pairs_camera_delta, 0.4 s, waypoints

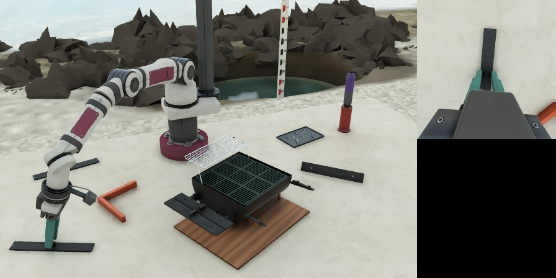R -399 254 1130, -25 85 47, 7 -47 88, 22. Camera 773, -3 -88 -47

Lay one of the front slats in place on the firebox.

position x=+0 y=+6 z=+3 rotation rx=-0.1 ry=-0.1 rz=+0.0
